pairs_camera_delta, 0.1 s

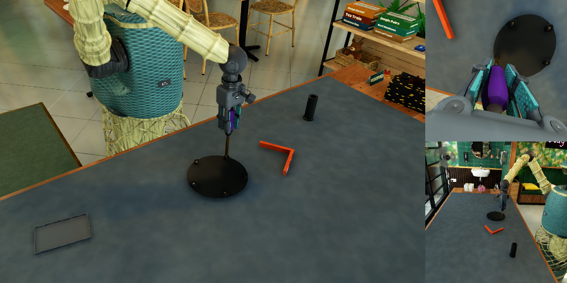R 55 -60 1168, -2 78 63, -76 39 -51, 28. Camera 830, 3 -79 -61

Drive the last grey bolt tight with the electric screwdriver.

position x=-1 y=+3 z=+3 grip=-27
